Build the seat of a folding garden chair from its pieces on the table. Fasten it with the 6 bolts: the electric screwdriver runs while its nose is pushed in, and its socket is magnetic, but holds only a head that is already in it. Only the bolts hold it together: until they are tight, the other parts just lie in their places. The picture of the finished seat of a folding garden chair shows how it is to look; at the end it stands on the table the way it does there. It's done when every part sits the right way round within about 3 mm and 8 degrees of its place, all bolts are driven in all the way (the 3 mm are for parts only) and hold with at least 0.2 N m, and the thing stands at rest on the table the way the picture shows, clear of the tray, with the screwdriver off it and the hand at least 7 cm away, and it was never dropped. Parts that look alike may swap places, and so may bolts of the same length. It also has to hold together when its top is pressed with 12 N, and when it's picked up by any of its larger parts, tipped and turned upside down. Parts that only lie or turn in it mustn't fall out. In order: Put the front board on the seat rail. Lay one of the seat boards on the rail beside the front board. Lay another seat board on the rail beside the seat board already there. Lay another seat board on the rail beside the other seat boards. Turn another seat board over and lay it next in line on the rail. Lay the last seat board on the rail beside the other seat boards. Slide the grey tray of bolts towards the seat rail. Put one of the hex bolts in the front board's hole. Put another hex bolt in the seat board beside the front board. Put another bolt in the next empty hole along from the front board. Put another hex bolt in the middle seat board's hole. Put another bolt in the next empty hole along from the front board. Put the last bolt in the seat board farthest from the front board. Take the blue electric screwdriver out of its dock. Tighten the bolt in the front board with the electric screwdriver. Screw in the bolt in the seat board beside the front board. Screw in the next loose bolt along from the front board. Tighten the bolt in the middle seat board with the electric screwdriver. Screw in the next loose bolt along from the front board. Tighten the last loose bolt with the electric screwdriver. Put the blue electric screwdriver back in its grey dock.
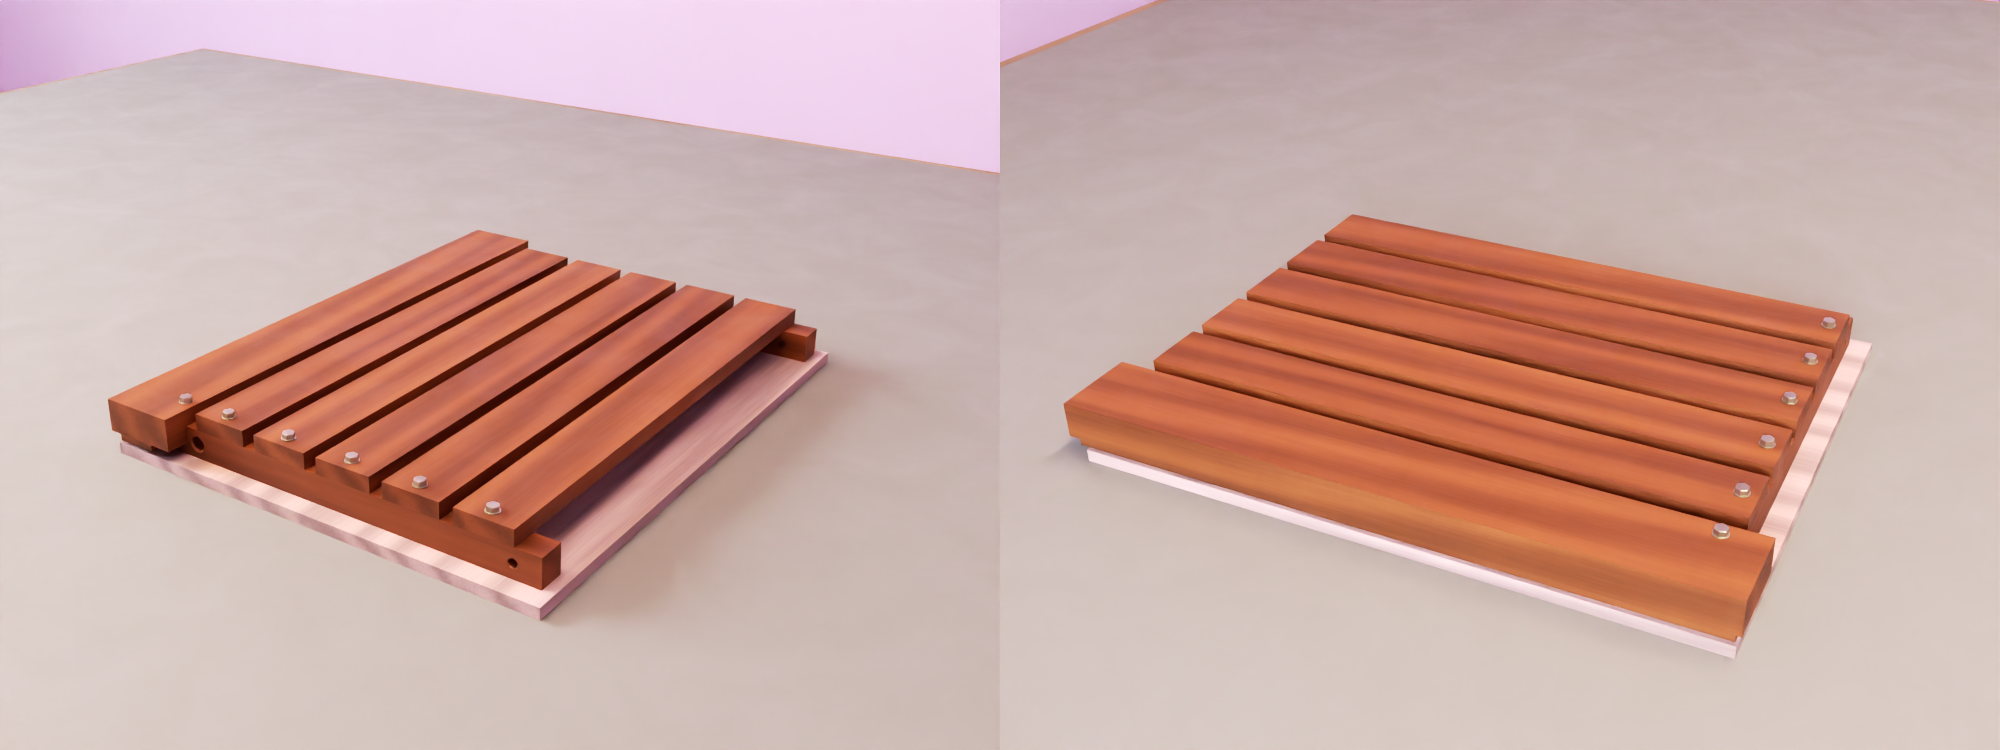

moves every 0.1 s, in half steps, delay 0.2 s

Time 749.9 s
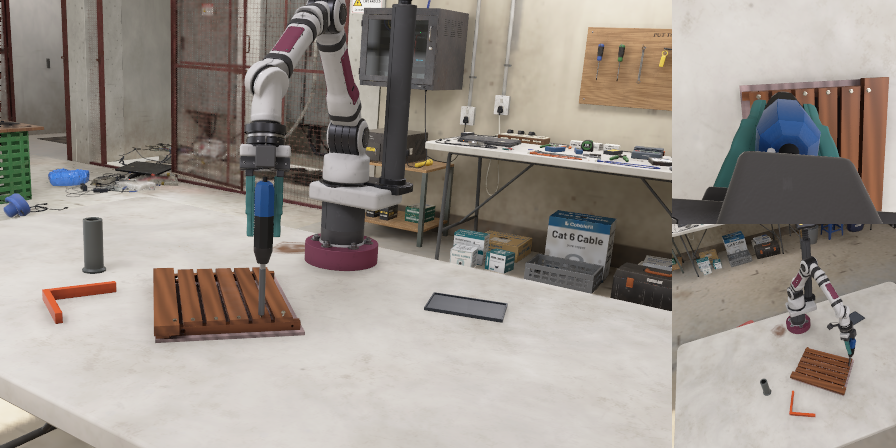C514 R477574527504596474401501488031

R500508502
hold
R498506500
hold
hold
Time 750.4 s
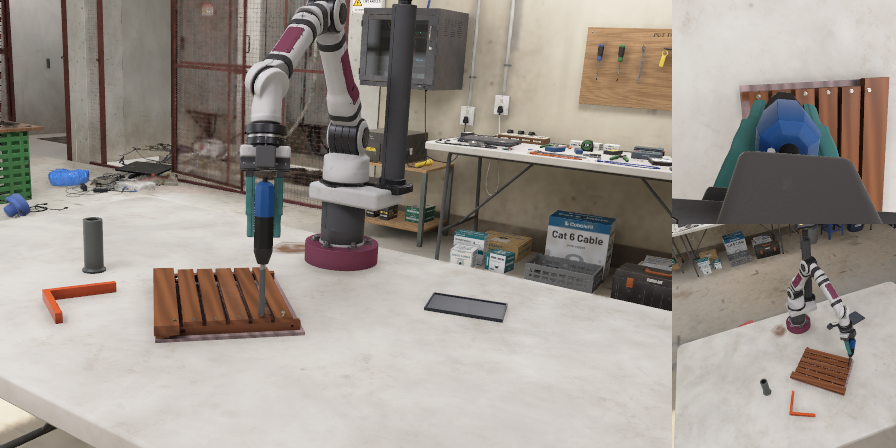C514 R477574527504596473401500488031

hold
hold
hold
R498508500
hold
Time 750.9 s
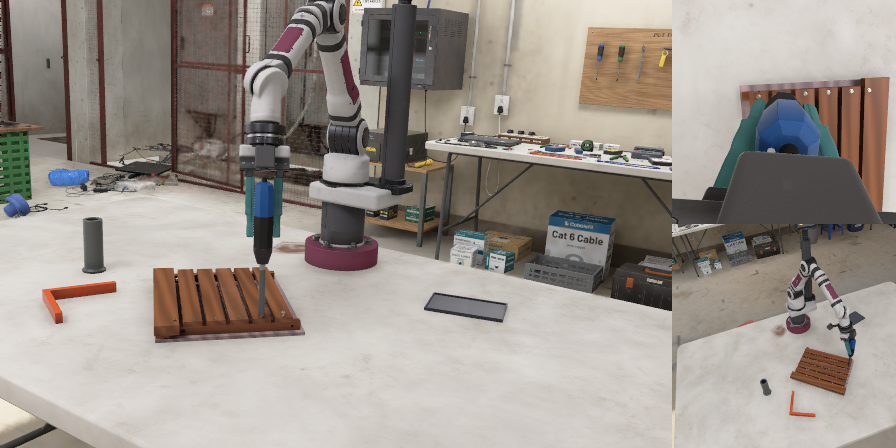C514 R477574527504596473401501488031

hold
hold
R498508500
hold
R500508500
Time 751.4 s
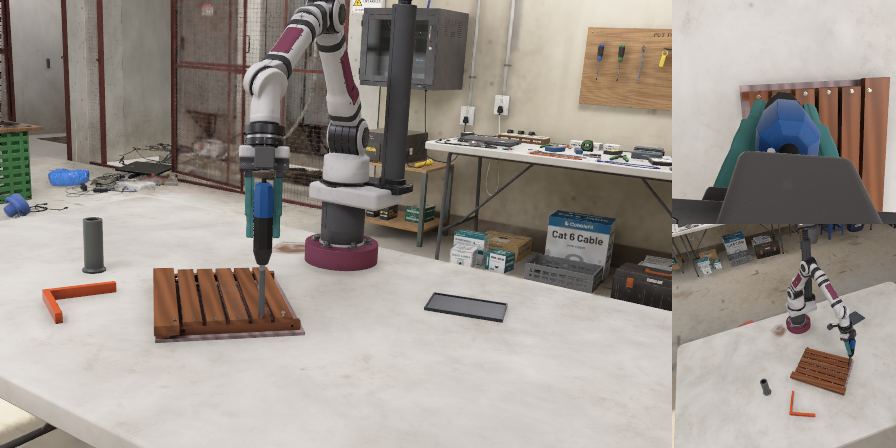C514 R477574527504596474401501488031

hold
hold
hold
hold
hold
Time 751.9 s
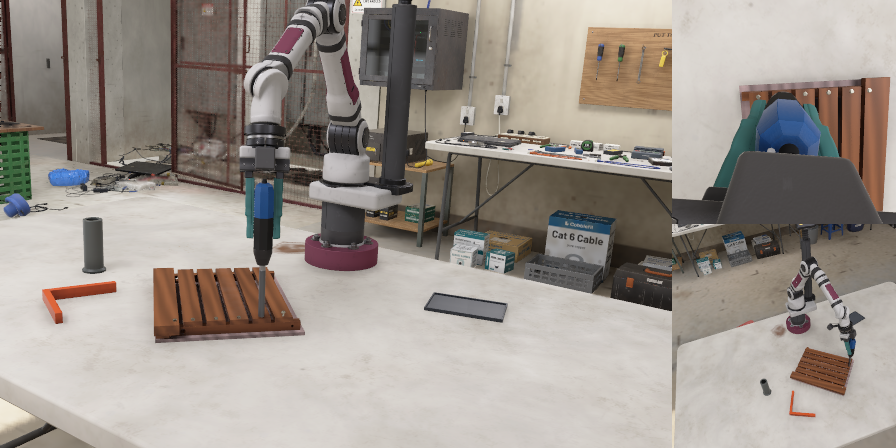C514 R477575527504596474401501488031

R498508502
R498508500
R500506498
hold
hold
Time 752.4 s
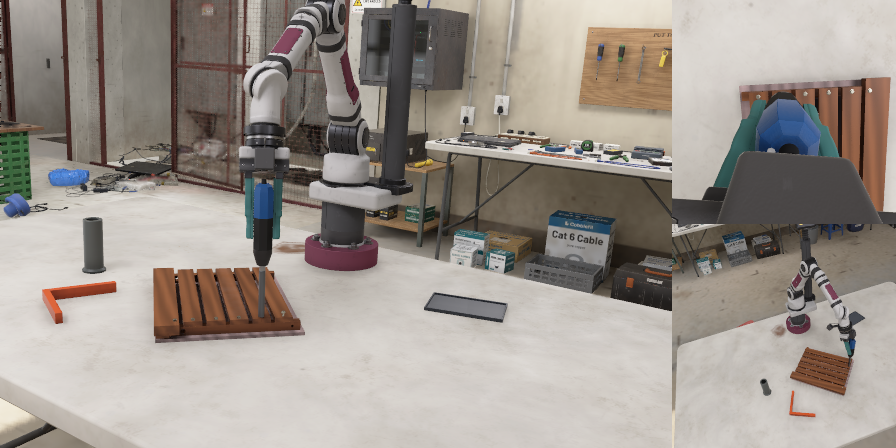C514 R477575527504596473401501488031

hold
hold
hold
hold
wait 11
R500504498
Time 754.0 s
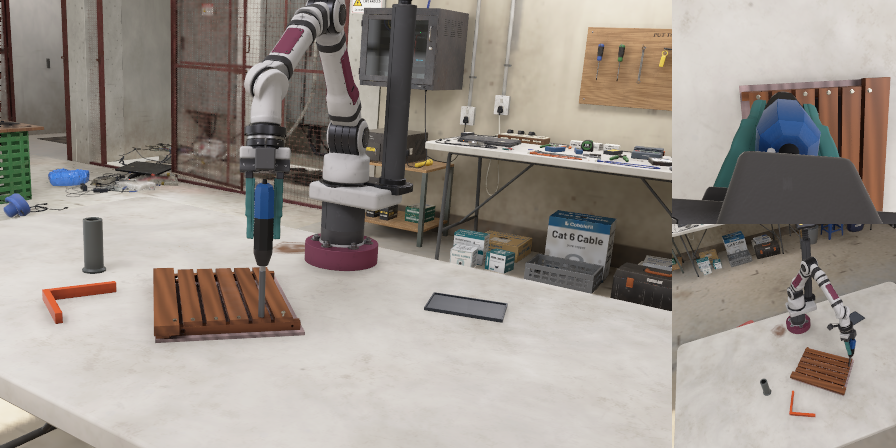C514 R477575527504596474401501488031

R500502498
R500498500500498500500
R500494500498494500500
R500492500498492500500
R500486498500492500500
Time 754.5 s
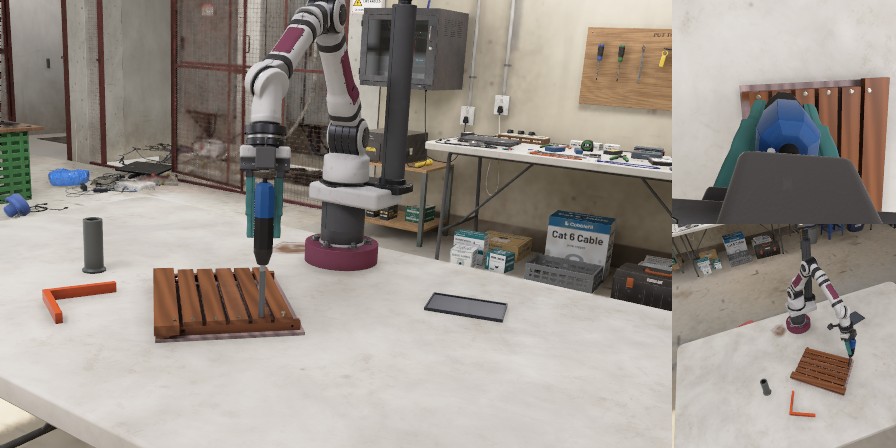C514 R477574527504597474401500488031

R498482498
R498484500
hold
R500494500
hold
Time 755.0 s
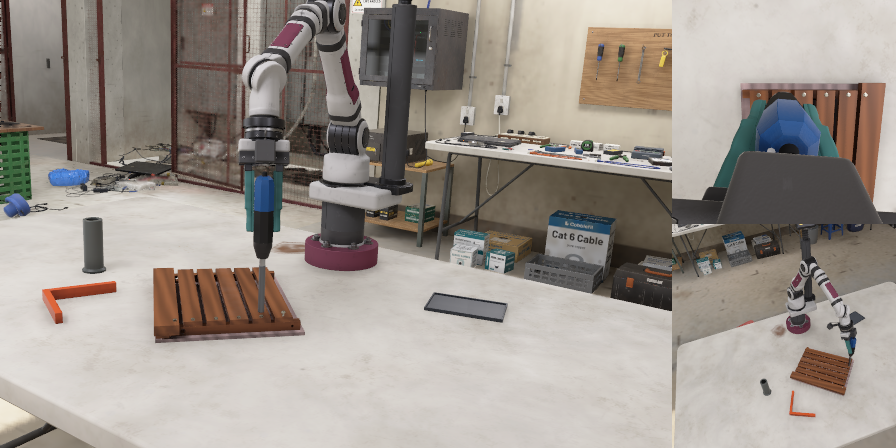C514 R477571527505596474401501483031

hold
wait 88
R504496502
R511492505500506500500
R523492509500510500500
R537496511
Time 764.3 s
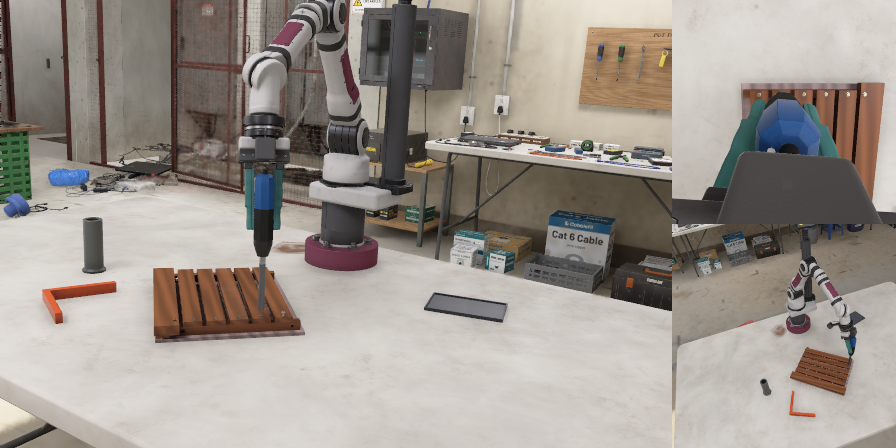C514 R477571527505596474401500483031

R541500509500504500500
R531506508
R519510506500500498500
R508510503
R502508500
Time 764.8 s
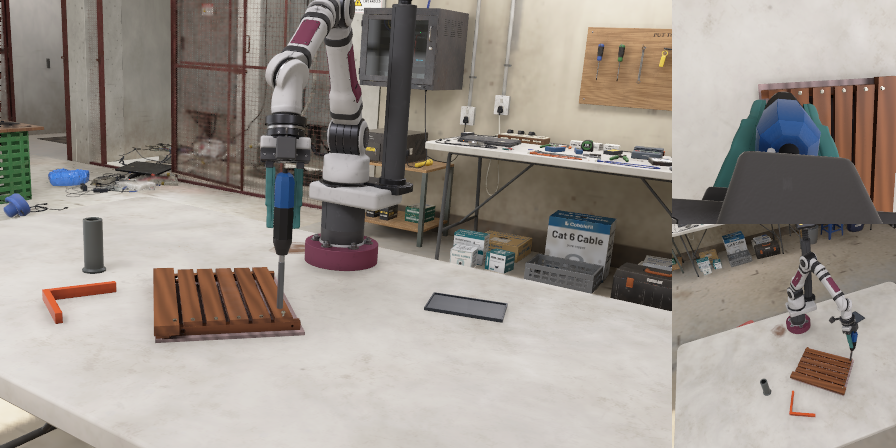C514 R485571529503596473401500489031

R500510500
R500512500
R500512502
R500510502
hold
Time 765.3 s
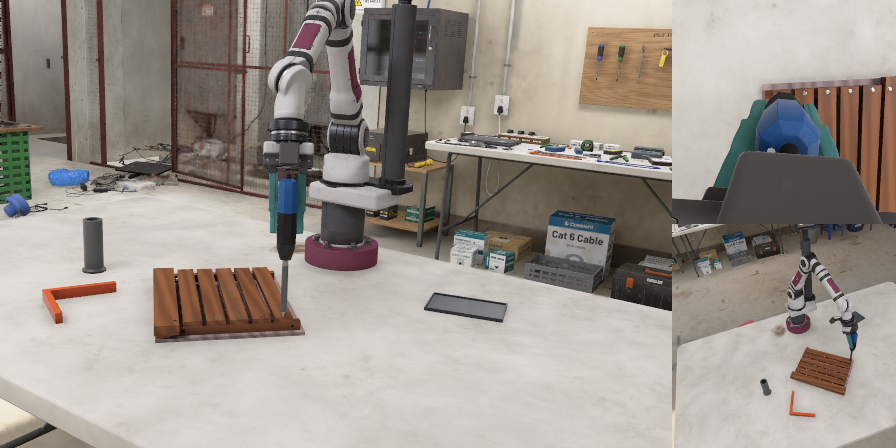C514 R486573530503596473401500488031

hold
R500508500
hold
hold
hold
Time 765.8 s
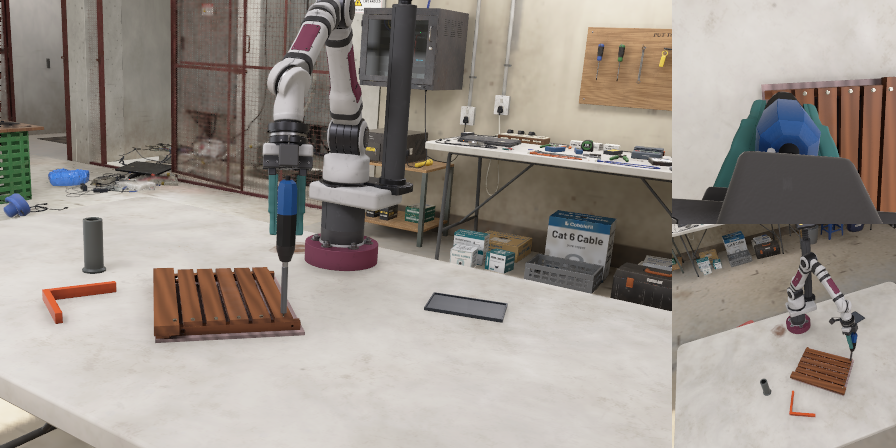C514 R486574530504596473401501488031

hold
hold
R500508500
hold
hold
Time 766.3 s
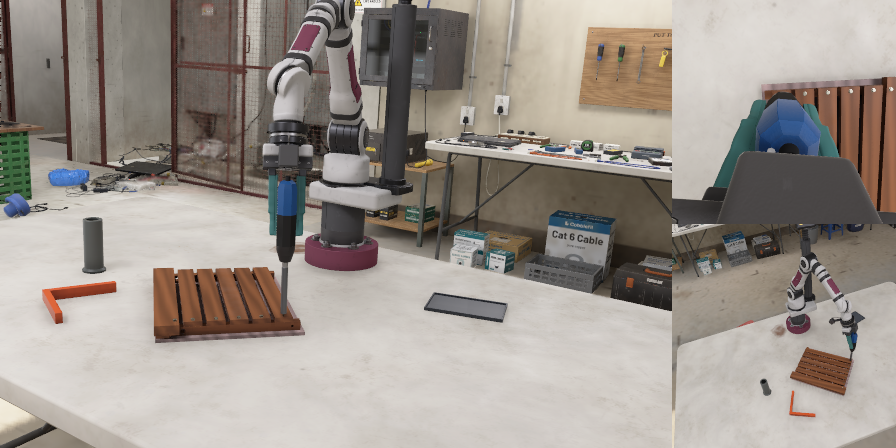C514 R486574530504596473401501488031

hold
hold
hold
hold
hold
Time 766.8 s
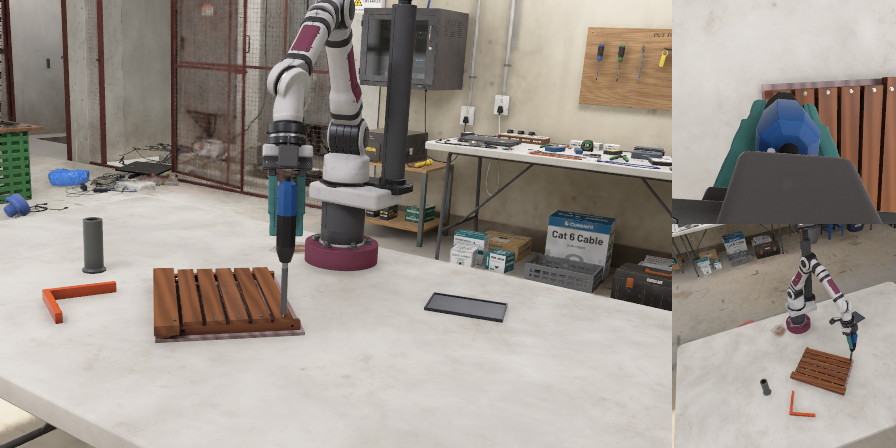C514 R486574530504596473401501488031

R500508502
hold
hold
R500506500
hold
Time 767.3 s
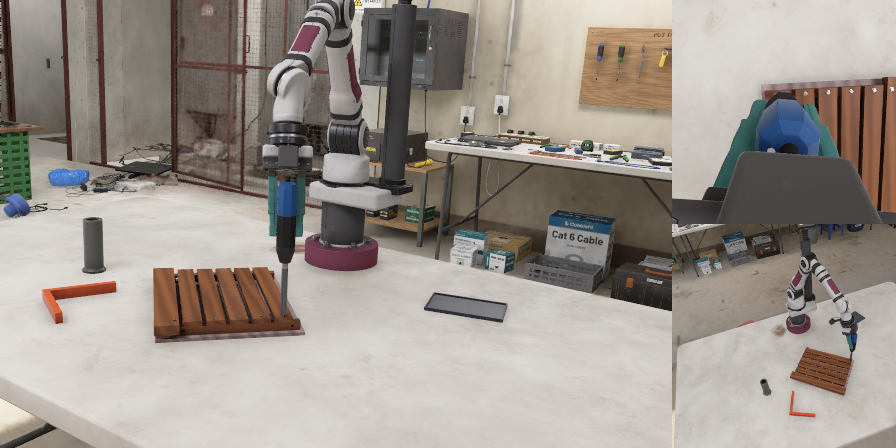C514 R486574530504596473401501488031

hold
hold
hold
R498508502
hold
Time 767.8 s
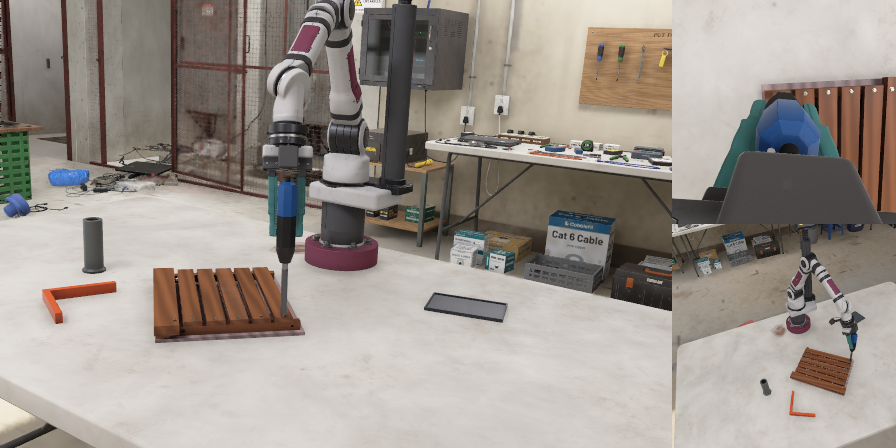C514 R486574530504596473401501488031

hold
hold
R500508502
hold
hold
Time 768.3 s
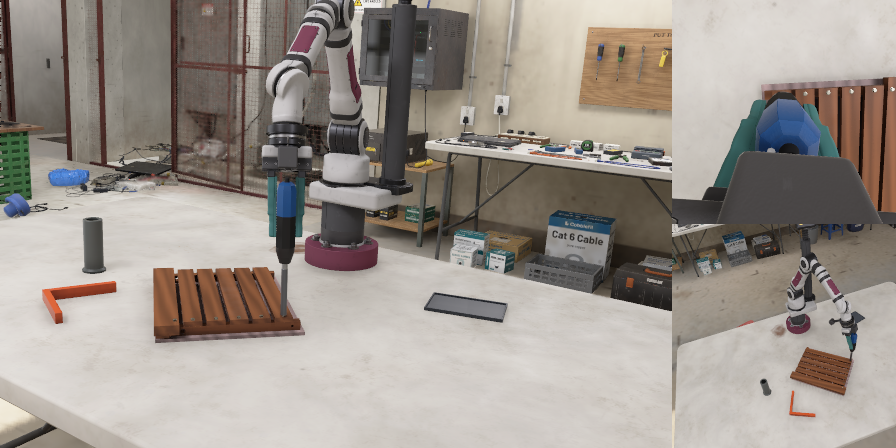C514 R486574530504596473401501488031

hold
R500508502
hold
R500508502
hold
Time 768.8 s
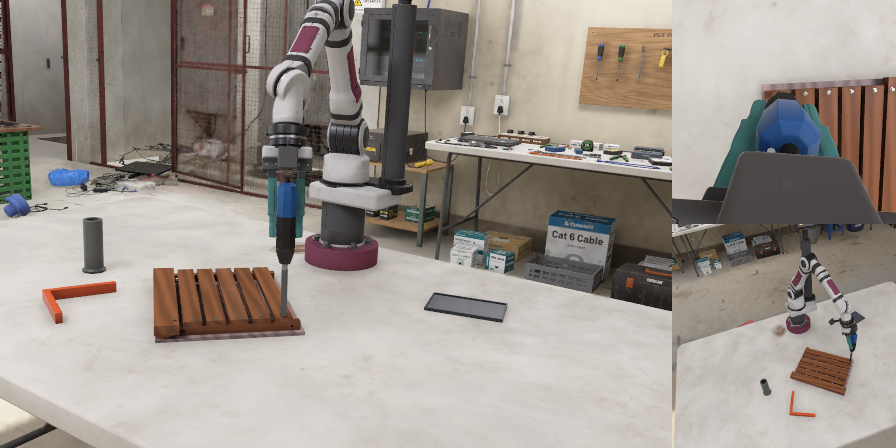C514 R486575530504596473401501488031

hold
hold
hold
R500508500
hold
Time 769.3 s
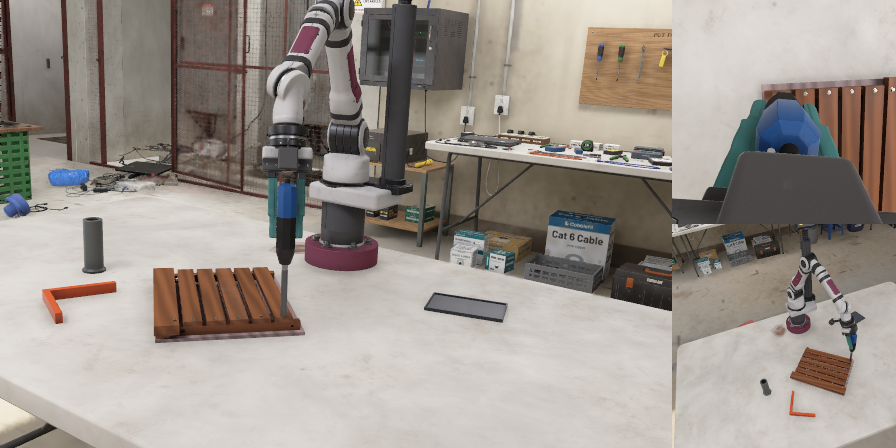C514 R486575530504596473401501488031

hold
hold
hold
hold
hold
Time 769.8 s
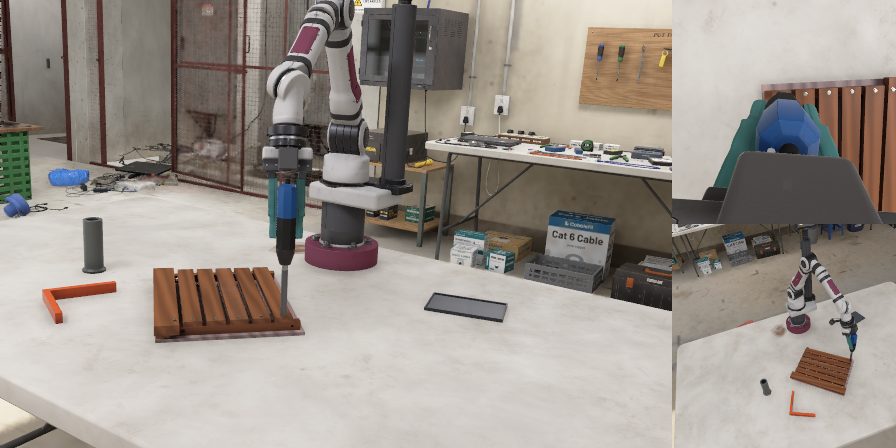C514 R486575530504596473401501488031

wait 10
R500504500
R500500500
R500498500
R500494500500496500500
R500492500500492500500
R500486500500490500500
R500484500
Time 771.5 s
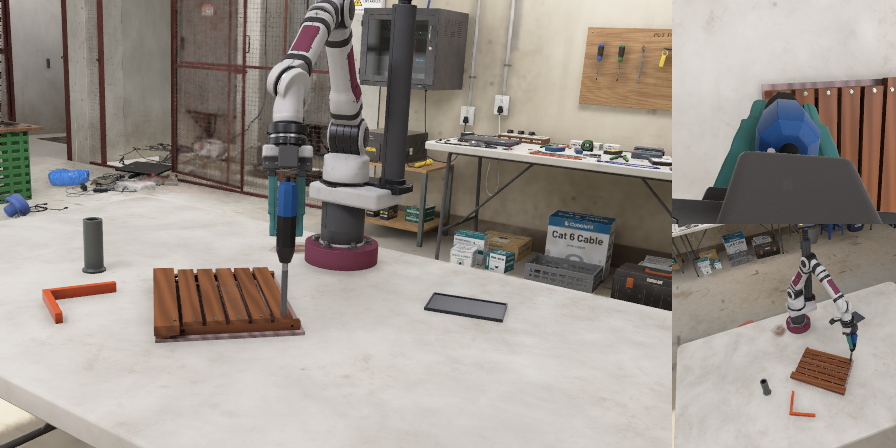C514 R486574530504596473401501487031

R500486502500498500500
R500488502
hold
hold
hold
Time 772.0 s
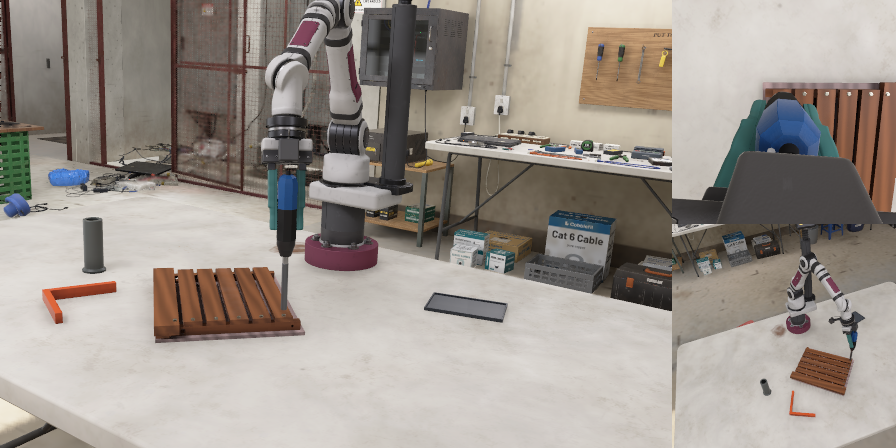C514 R486571530505596474402501482031

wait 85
R496492503
R489482509500504500500
R470468516500508500500
R450460526500514500500
R432460542500518500500
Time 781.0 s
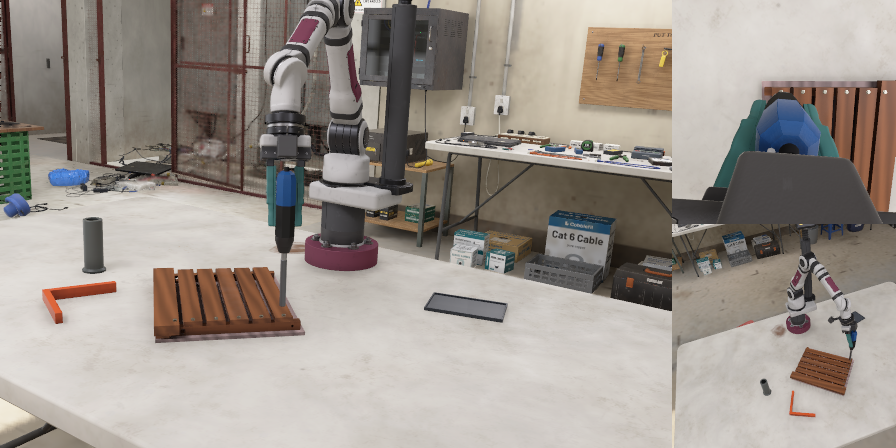C514 R485569531505596474401501483031

R421464553500522500500
R414464556502524502500
R412462555502526502500
R410466557502526502500
R410470559502526500500
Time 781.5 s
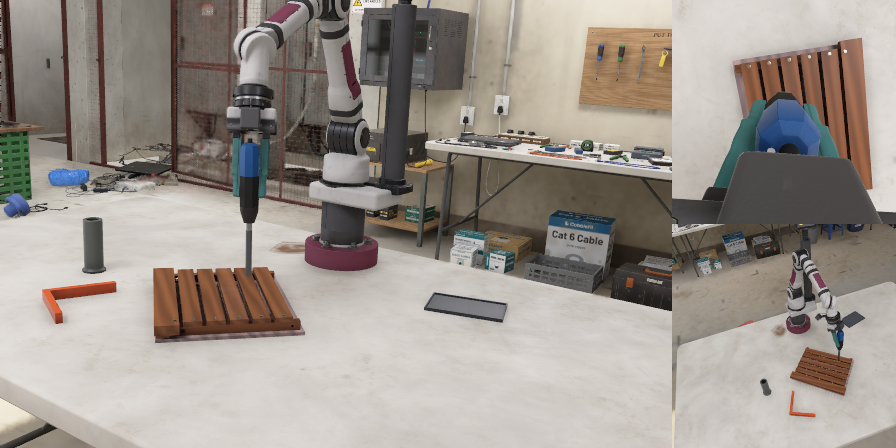C514 R467559542501596473400501500031

R414474560500526500500
R416474560500526502500
R416476560502526502500
R414478562502526502500
R411484565502526502500
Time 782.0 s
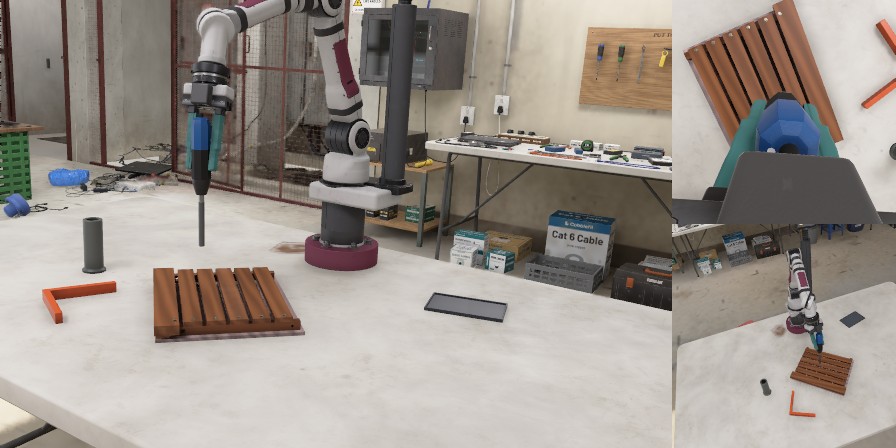C514 R444552557495596473403502524031

R409488567502526502500
R407486567502526502500
R409484567500526502500
R409490563500526502500
R409498563502526502500
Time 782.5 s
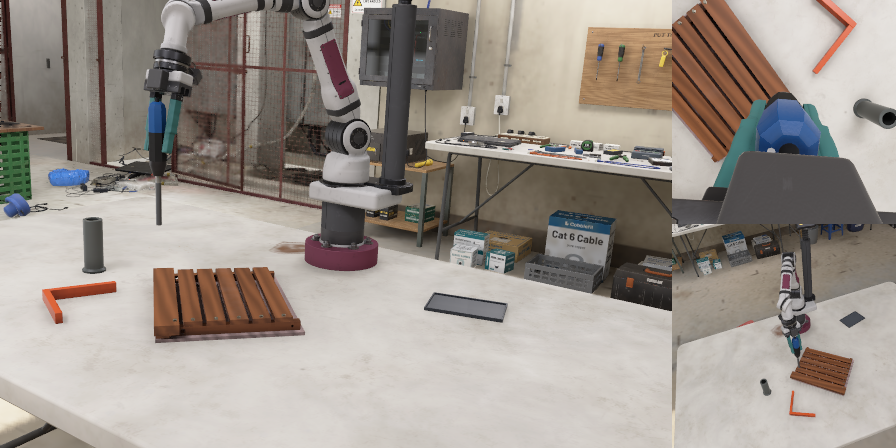C514 R420547573489596476411501546031

R409500563502526502500
R412502561500528502500
R412508559500526502500
R419518554502524502500
R436534542502518502500
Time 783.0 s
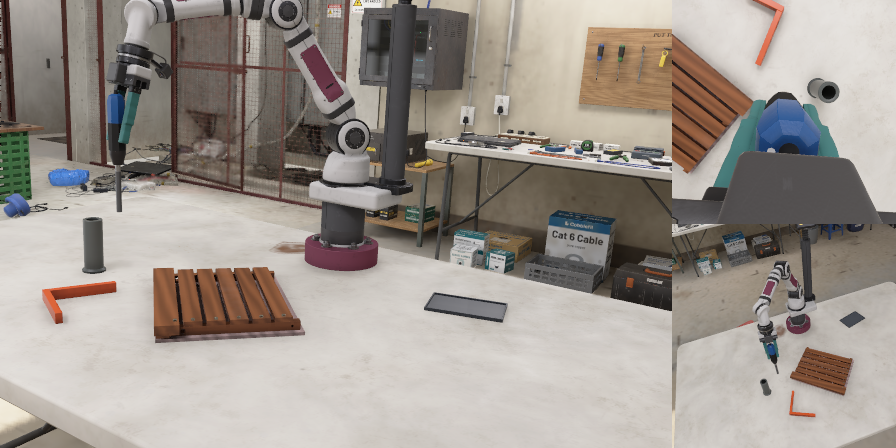C514 R396547589484596479425502566031

R456548531500512502500
R476560517500506502500
R489568505
R496570500
R498568500
